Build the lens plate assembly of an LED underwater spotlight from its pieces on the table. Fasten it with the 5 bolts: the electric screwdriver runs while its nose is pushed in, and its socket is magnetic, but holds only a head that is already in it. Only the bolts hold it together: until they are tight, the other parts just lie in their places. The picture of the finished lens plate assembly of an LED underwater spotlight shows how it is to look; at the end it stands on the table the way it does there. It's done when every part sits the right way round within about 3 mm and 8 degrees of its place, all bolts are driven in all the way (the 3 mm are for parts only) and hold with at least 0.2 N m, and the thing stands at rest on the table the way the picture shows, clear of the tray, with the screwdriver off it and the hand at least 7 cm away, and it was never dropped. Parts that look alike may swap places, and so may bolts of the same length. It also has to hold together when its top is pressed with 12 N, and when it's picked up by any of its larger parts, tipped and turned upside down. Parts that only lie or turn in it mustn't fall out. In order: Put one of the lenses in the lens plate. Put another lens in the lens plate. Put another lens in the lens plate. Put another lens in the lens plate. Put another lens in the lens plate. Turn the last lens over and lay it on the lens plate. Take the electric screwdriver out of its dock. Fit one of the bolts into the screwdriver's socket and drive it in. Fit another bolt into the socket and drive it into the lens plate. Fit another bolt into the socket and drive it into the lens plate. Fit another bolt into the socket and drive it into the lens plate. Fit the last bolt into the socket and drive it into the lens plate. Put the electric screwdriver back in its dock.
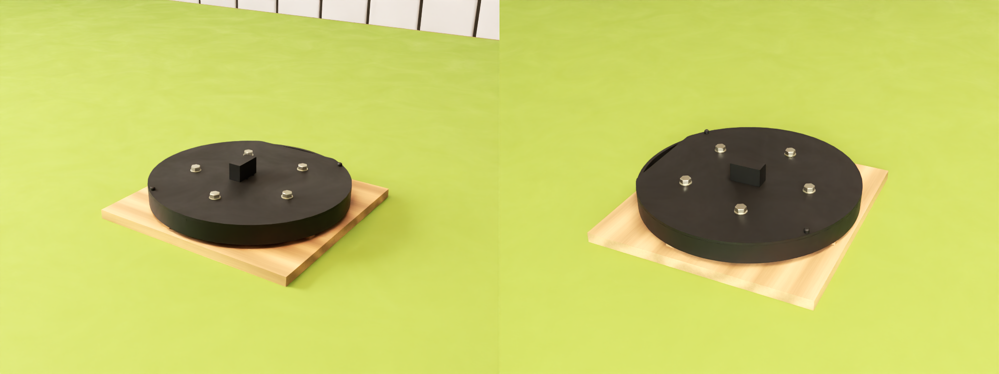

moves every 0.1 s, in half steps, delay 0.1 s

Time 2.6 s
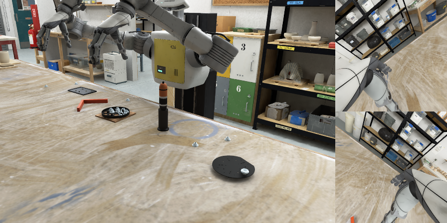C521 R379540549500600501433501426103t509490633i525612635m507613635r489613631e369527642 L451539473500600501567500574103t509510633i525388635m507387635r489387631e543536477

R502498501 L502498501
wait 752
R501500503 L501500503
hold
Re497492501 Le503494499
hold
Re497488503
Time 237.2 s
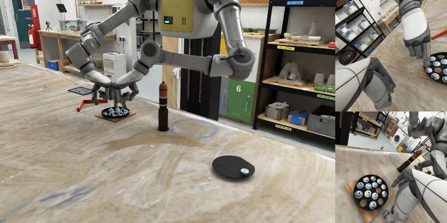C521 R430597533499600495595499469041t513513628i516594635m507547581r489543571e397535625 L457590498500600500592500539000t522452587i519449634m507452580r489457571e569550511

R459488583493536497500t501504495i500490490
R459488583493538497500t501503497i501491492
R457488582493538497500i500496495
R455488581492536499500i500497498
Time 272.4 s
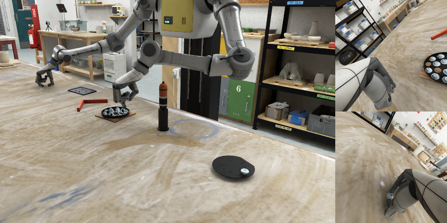C521 R309615657498600500407498463008t517533622i518567623m507547580r489544571e412552703 L457590498500600500592500539000t522452587i519449634m507452580r489457571e569550511

Rm500500496
Rr500500497
Rm500500497r500500497
Rm500500497r500500497
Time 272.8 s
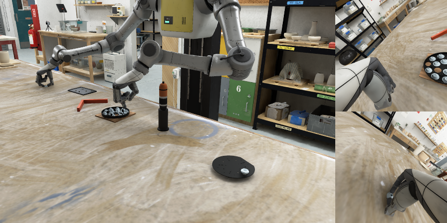C521 R309615657498600500407498463005t517536622i518567623m507547576r489544567e412552704 L457590498500600500592500539000t522452587i519449634m507452580r489457571e569550511

Rm500500497
R504494500m500500497r500501498
R504484500t500502500
R505466498
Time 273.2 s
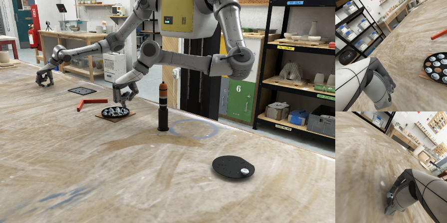C521 R309614657498600500407499463004t517536622i518567623m507547572r489545564e412551704 L457590498500600500592500539000t522452587i519449634m507452580r489457571e569550511

R511452494500498500500t500502500m500500501
R529454477498492499500r500500501
R549468460498484499500
R565478443499480497500i500497499
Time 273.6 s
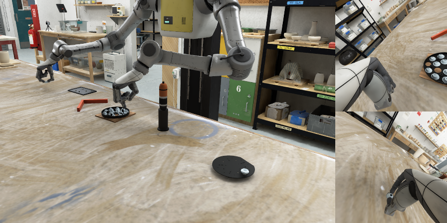C521 R314606653498600500409498458004t517536622i518567623m507547573r489545565e414550709 L457590498500600500592500539000t522452587i519449634m507452580r489457571e569550511

R573480433499478497500
R578480428497476497500t500503499
R580480429497474497500t500503499
R580480429497474497500t500503499
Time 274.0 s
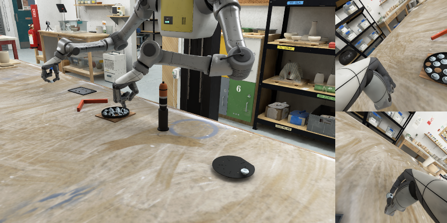C521 R330602638500600499417499444004t517536622i518567623m507547573r489545565e417551712 L457590498500600500592500539000t522452587i519449634m507452580r489457571e569550511

R578482428496476498500t500503499m500500501
R578484428496476498500t500503499
R575484430497476497500t500503499
R578482428499474497500t500503499
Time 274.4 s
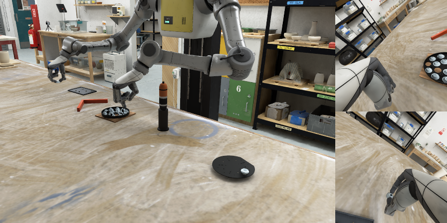C521 R345599624501600497428499430004t517536622i518567623m507547573r489545565e418553711 L457590498500600500592500539000t522452587i519449634m507452580r489457571e569550511

R578480428499474497500t500503499
R578480428497476497500t500503499
R577480430497476497500t500503499
R576482432497474497500t500503499
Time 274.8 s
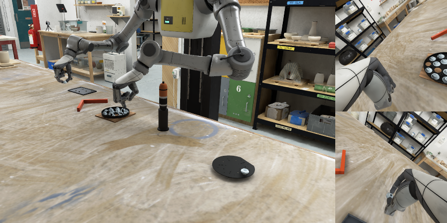C521 R361596609502600497441499419004t517536622i518567623m507547574r489545565e417554708 L457590498500600500592500539000t522452587i519449634m507452580r489457571e569550511

R575482430496474498500t500503499
R575488430497476497500t500503499
R576494428499476497500t500503499
R578500427499476497500t500503499
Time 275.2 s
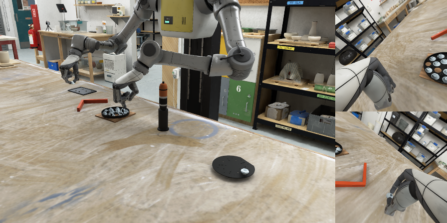C521 R377594594504600496457499410004t517536622i518567623m507547574r489545565e415557701 L457590498500600500592500539000t522452587i519449634m507452580r489457571e569550511

R578504428499476497500t500503499
R579506431497476497500t500503499
R575508434497476497500t500503499
R579510431499474497500t500503499
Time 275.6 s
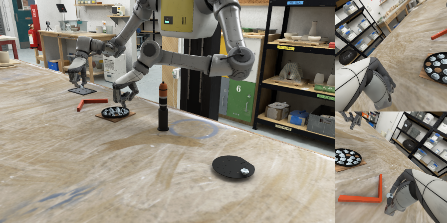C521 R393595579506600497473498404004t517536622i518567623m507547574r489545565e415561690 L457590498500600500592500539000t522452587i519449634m507452580r489457571e569550511

R578512428499476497500t500503499
R577512430499476497500t500503499
R576508432499476497500t500503499
R573508433499476497500t500503499
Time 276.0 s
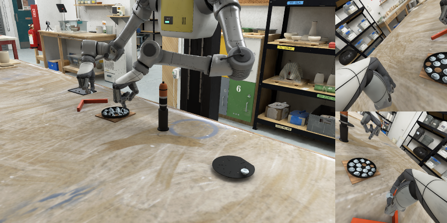C521 R409598565508600498491499400004t517537622i518567623m507547574r489545565e414564677 L457590498500600500592500539000t522452587i519449634m507452580r489457571e569550511

R574510431499476497500t500503499
R574510431497476497500t500503499
R571508434497478497500t500503499
R567506439499480497500t499503499
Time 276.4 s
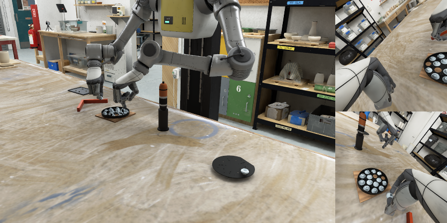C521 R424600550511599499508498400004t517537622i518567623m507547574r489545565e416566662 L457590498500600500592500539000t522452587i519449634m507452580r489457571e569550511

R562504446498480499500t499503499
R555504451498482499500t499503499
R550506458499484497500t499503499
R541512465499488497500t499503499
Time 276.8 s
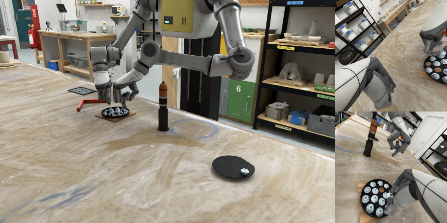C521 R436602539512599501521498402004t517537622i518567623m507547574r489545565e417566650 L457590498500600500592500539000t522452587i519449634m507452580r489457571e569550511

R531518472498492499500t499503499
R521522481t499503499
R514524488t499503499
R509522495t499503499
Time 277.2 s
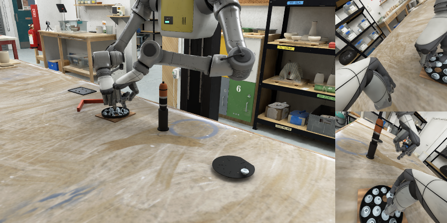C521 R441607534512599501525498403004t517537622i518567623m507547574r489545565e420567645 L457590498500600500592500539000t522452587i519449634m507452580r489457571e569550511

R506514496t499503499
R503508499t499503499
Rt499503499
Rt499503499
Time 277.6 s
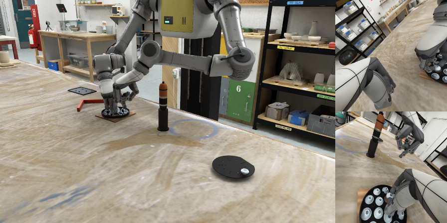C521 R442609533512599500525497403004t517537622i518567623m507547574r489545565e421567644 L457590498500600500592500539000t522452587i519449634m507452580r489457571e569550511

Rt499503499
Rt499503499
Rt499503499
R501498503t499503499
Rt499503499
Rt499503499
Rt499503499
Rt499503499
Rt499503499
Rt499503499
Rt499503499
Rt499503499
Rt499503499
Rt499503499
Rt499503499
Rt499503499
Rt499503499
Rt499503499
Rt499503499
Rt499503499
Rt499503499
Rt499503499
Rt499503499
Rt499503499
Rt499503499
Rt499503499
Rt499503499
Rt499503499
Rt499503499
Rt499503499
Rt499503499
Rt499503499
Rt499503499
Rt499503499
Rt499503499
Rt499503499
Rt499503499
Rt499503499
Rt499503499
Rt499503499
Rt499503499
Rt499503499
Rt499503499
Rt499503499
R501500503t499503499
R501502503t499503499
R500504504499498502500t499503499
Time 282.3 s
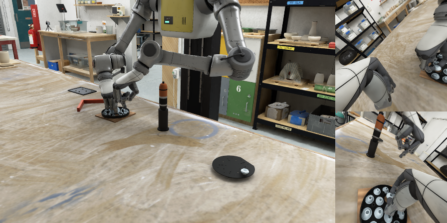C521 R442610534512599500525497403004t517537622i518567623m507547574r489545565e421567644 L457590498500600500592500539000t522452587i519449634m507452580r489457571e569550511

R500506504t499503499
R500506504t499503499
R501506503t499503499
Rt499503499
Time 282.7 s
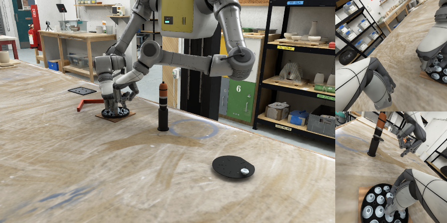C521 R442611534511599500525497403004t517537622i518567623m507547574r489545565e422568645 L457590498500600500592500539000t522452587i519449634m507452580r489457571e569550511

R501502503t499503499
Rt499503499
R499500502t499503499
R500500500t499503499
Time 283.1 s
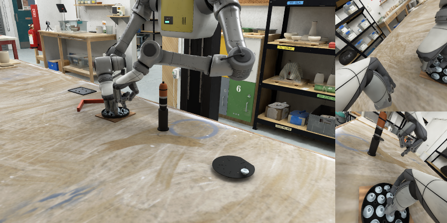C521 R442612534511599500525497403004t517537622i518567623m507547574r489545565e422568645 L457590498500600500592500539000t522452587i519449634m507452580r489457571e569550511

Rt499503499
Rt499503499
Rt499503499
Rt499503499
Rt499503499
Rt499503499
Rt499503499
Rt499503499
R500498504t499503499
Rt499503499
Rt499503499
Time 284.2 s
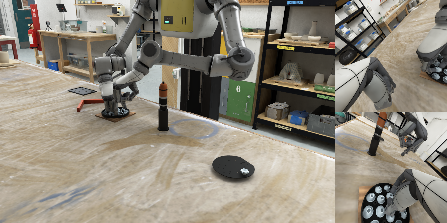C521 R442612534511599500525497403004t517537622i518567623m507547574r489545565e422568645 L457590498500600500592500539000t522452587i519449634m507452580r489457571e569550511

Rt499503499
Rt499503499
Rt499503499
Rt499503499
Rt499503499
Rt499503499
Rt499501500i500499500
Rt500501500i500499500
Rt500499500i500501500
hold
Rt500498500i500502500
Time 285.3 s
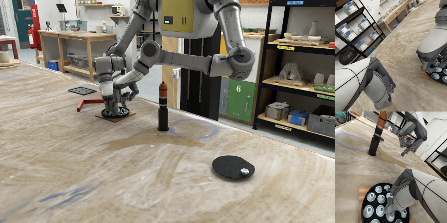C521 R442612534511599500525497403005t517536622i518567623m507547574r489545565e422568645 L457590498500600500592500539000t522452587i519449634m507452580r489457571e569550511

Rt499496500i499503500m500500501r500500501
Rt499495500i499504500m500500504r500499503
Ri499502500m500500505r500499505
Ri500501500m500500504
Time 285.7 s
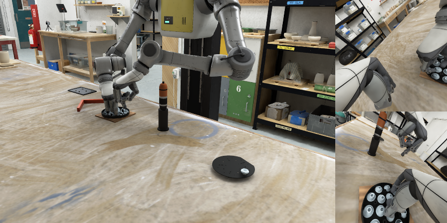C521 R442612534511599500525497403011t517531622i518571623m507547577r489544568e422568645 L457590498500600500592500539000t522452587i519449634m507452580r489457571e569550511

Rr500500503
Rt500499500m500500502
hold
R499494502e508504497
R501488503
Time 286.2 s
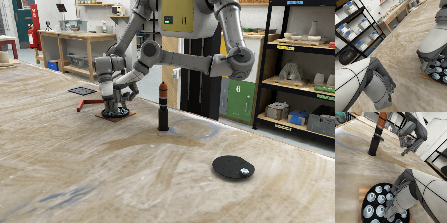C521 R442612534511599500525497403013t516530622i518572624m507547580r489544571e422568645 L457590498500600500592500539000t522452587i519449634m507452580r489457571e569550511

R503482503
R501474507
R502472512t500497500i500503500
R502474516
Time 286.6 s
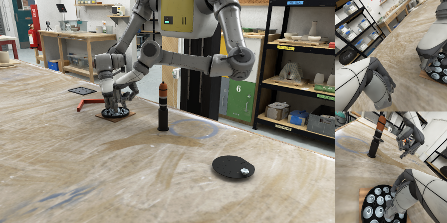C521 R442607535511599500525497403013t516530622i518572624m507547580r489544571e422568646 L457590498500600500592500539000t522452587i519449634m507452580r489457571e569550511

R505478515
R503480514
R504484512
R502488510
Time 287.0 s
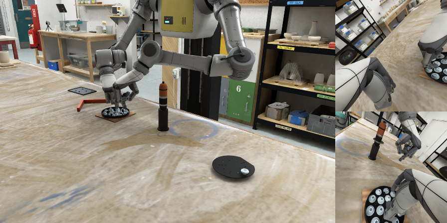C521 R442603538511599500525497403017t516527622i518574624m507547580r489544571e421568648 L457590498500600500592500539000t522452587i519449634m507452580r489457571e569550511

R501492507
hold
hold
hold
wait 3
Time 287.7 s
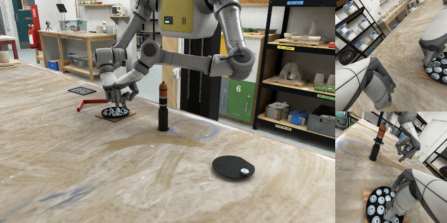C521 R443602538511599500525497403017t516527622i518574624m507547580r489544571e421568648 L457590498500600500592500539000t522452587i519449634m507452580r489457571e569550511

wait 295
Lt500499503i499495502
Lt498502521i498480504
Lt492522542i497458504
Lt488546542i498448499
Lt490550525i500464497
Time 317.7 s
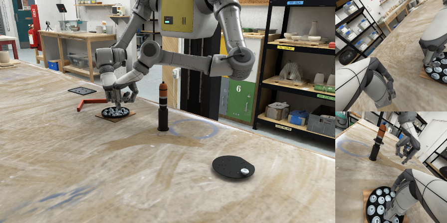C521 R443602538511599500525497403017t516527622i518574624m507547580r489544571e421568648 L457590498500600500592500539025t515472628i516409639m507452580r489457571e569550511

Lt494535506
Lt497518498i500490497
hold
Li500492498
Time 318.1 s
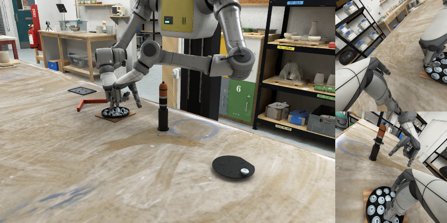C521 R443602538511599500525497403017t516527622i518574624m507547580r489544571e421568648 L457590498500600500592500539069t509509633i516393636m507452580r489457571e569550511

hold
R501496503t501502500i500498500 Lt500498500i500501500
R501488503t500503499i500497499 L504496500500504500500t501494501i500507501
R499478502t501508498i501492497m500500497r500500498 L508494497500508500500t501491501i500510501
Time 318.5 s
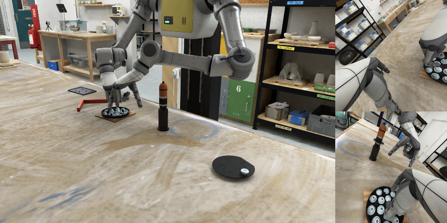C521 R443602538511599500525497403015t516529622i518573623m507547580r489544571e420567648 L458590498500600500592500538068t509507634i516393635m507452580r489457571e569550511

R497466503499502502500t501513496i502487495r500500497 L511494494500514500500t502490500i500510500
R487460510499506502500t500498501i500501501m500500499r500499500 L517494490500518500500t502490500i500510499
R466464525501514503500t499495502m500500502r500500502 L523490486500524500500t502491498i500510496
R446472540501522503500 L527488483500530500500t502490495i500510493
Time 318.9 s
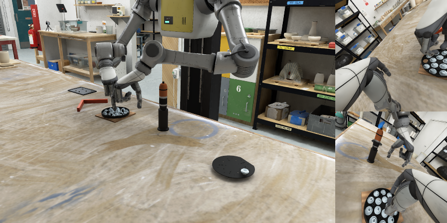C521 R439595540510600500521498402009t517532622i518569623m507547578r489543570e418566650 L461589495500600500596500526048t511494634i516407634m507452580r489457571e574544507

R432480549501528503500m500500502 L528488479502534501500t503490491i500509490
R426482553500532504500t500499500 L531488478502536501500t502490490i500509492
R420480556502532505500 L533488477502536501500t501496495i500504495
R422478556502532505500 L536486476500536500500t501498497i500503499
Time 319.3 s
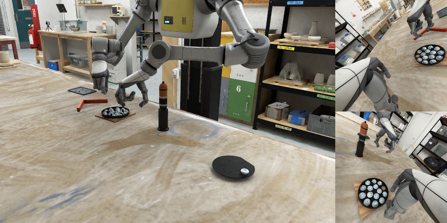C521 R424590551507600498499498400013t516530622i518572623m507547580r489544571e416566661 L467587491500600500600500501030t514482623i516418624m507452580r489457571e580533501

R423480554502532505500 L536486476501536498500t500499499i500501500
R424480553502532505500 L535486478503536499500t500498499i500501500
R427480550503530503500 L535486478503536499500t500497500
R433482546503528503500 L533486479502536501500t500496501i501506498m500501499r500500499
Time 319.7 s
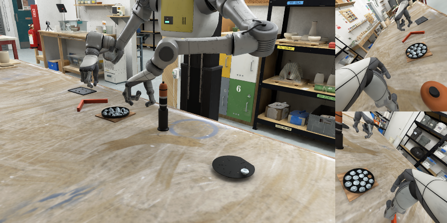C521 R408586561504600498476499403013t516530622i518572623m507547580r489544571e415565670 L474584486500600500597500475028t515481623i517419624m507452580r489457571e583523497

R439482542502526505500 L533486479502536501500t500488499i502515495m500501497r500500497
R444482540502524505500 L533486479501538498500t501478495i504523491m500500496
R450486537503520503500 L533484479501538498500t502476491i504523490m500500496r500500497
R456488533503518503500 L533486477501538498500t499503501i498492505m499500502r500500503
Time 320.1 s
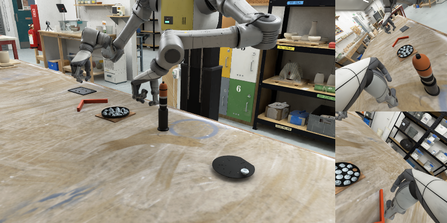C521 R396583569501600499460500408013t516530622i518572623m507547580r489544571e414563676 L481582481500600500587500450000t518461619i521442615m507453576r489457568e583518495

R460488529501516503500 L534490475503536499500i497485508m499500502
R466488525502514501500 L538494472503538499500i497483507
R472490521502512501500 L542500468500538500500t499505501m500500502
R478492517501510503500 L547506461500536500500
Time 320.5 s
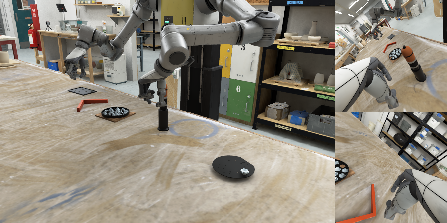C521 R388581574501600500450500413013t516530622i518572623m507547580r489544571e413562678 L489581475500600501570501429016t516472623i518426623m506453579r489457572e581516494

R485494515501508503500 L550512458501536498500
R491496511 L550516458499536497500e464496492
R495498507 L547516459499536497500
L545514460499534497500
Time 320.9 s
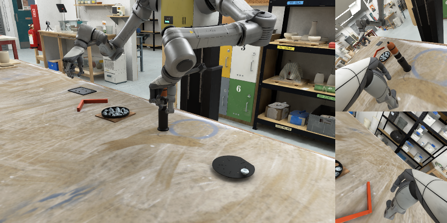C521 R385580576500600500447500415013t516530622i518572623m507547580r489544571e413561680 L499584466500600501550501413017t516473622i517425623m507453580r489457572e576515493

L542512461499532497500
L539508464498528499500
R502498501500502500500 L538508471498526499500
L534506475499522497500
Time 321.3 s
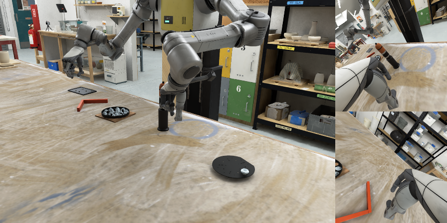C521 R385580576500600501447500415013t516530622i518572623m507547580r489544571e413562679 L507586458499600500531501405017t516473622i517425623m507453580r489457572e571515492

R501498503500500500500 L531506478499520497500
L526504479499518497500
L522504483499514497500
L518502488498512499500
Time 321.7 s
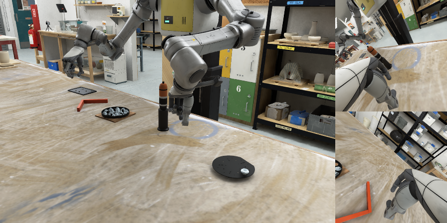C521 R385580576500600501447500415013t516530622i518572623m507547580r489544571e413561679 L513588453500600500519500402017t516473622i517425623m507453580r489457572e566515492

L514502493498508499500
L510500496498506499500
hold
hold
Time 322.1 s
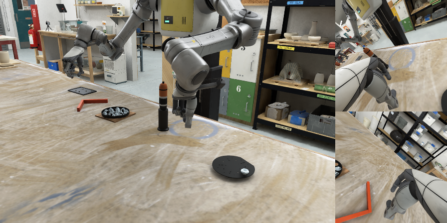C521 R385580576500600501447500415013t516530622i518572623m507547580r489544571e413562679 L515589452500600500514500401017t516473622i517425623m507453580r489457572e565516492

hold
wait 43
B500504500
B500514500
B500528500
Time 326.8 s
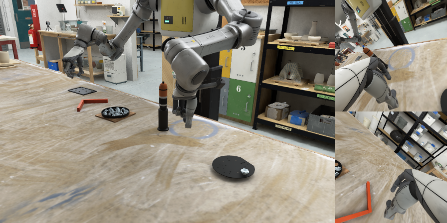C521 R386580576500600500447500415013t516530622i518572623m507547580r489544571e414561678 L515588451500600499514499401017t516473622i517425623m507453580r489457572e567515490

B500540500
B500550500
B500558500
B500563499
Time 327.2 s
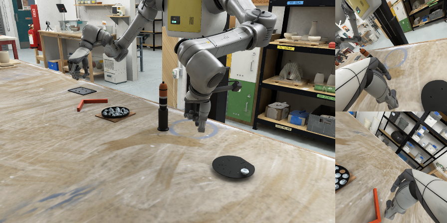C521 R399580564500600501447500415013t516530622i518572623m507547580r489544571e429562665 L529589439500600499514499401017t516473622i517425623m507453580r489457572e582516477

B500565499
B500564500
B500560500
B500552500
